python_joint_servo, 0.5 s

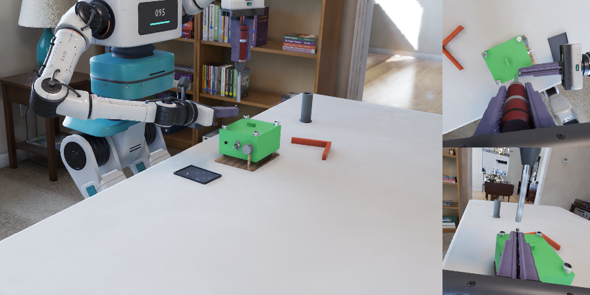R joints 35 55 -65 112 -33 21 -95, 435 -20 149, 29 95 -14, 96 -29 0, 2. L joints 119 9 -98 80 -61 93 -128, 442 -1 313, 0 0 -100, -29 -96 0, 34. Torso joints 334. Camera 1226 -1449 615, -47 81 -34, 86 51 3
right.servo_j([0.613, 0.967, -1.130, 1.948, -0.579, 0.359, -1.661])
right.gripper.move(0.002)
left.servo_j([2.085, 0.165, -1.707, 1.400, -1.068, 1.616, -2.227])
left.gripper.move(0.034)
torso.move(0.334)

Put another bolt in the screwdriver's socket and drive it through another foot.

right.servo_j([0.614, 0.968, -1.131, 1.950, -0.580, 0.358, -1.660])
right.gripper.move(0.000)
left.servo_j([2.082, 0.147, -1.704, 1.393, -1.068, 1.612, -2.216])
left.gripper.move(0.000)
